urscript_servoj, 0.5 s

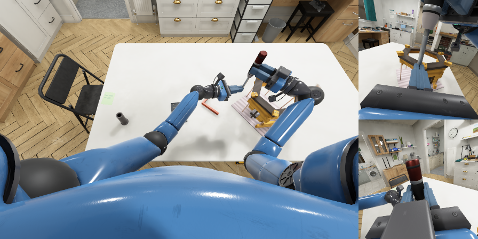R joints 40 16 104 91 -90 -60, 549 -319 377, 63 77 1, 77 -63 1, 30. L joints -35 29 63 80 -45 98, 551 -306 235, 18 -98 -10, -98 -18 0, 2. Torso joints 681. Base. Head 0 64. Camera 93 0 826, 44 0 -90, 0 -100 0
servoj([0.6990, 0.2811, 1.8212, 1.5861, -1.5792, -1.0444]) # right
rq_move(175) # right
servoj([-0.6150, 0.5026, 1.0994, 1.3969, -0.7803, 1.7144]) # left
rq_move(251) # left
set_torso([0.681])
set_base([0.000, 0.000, 0.0000])
set_head([0.0010, 1.1187])

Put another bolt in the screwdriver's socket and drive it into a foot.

servoj([0.6978, 0.2764, 1.8210, 1.5835, -1.5768, -1.0488]) # right
rq_move(255) # right
servoj([-0.6162, 0.5022, 1.0864, 1.4203, -0.7758, 1.6876]) # left
rq_move(254) # left
set_head([0.0038, 1.1187])
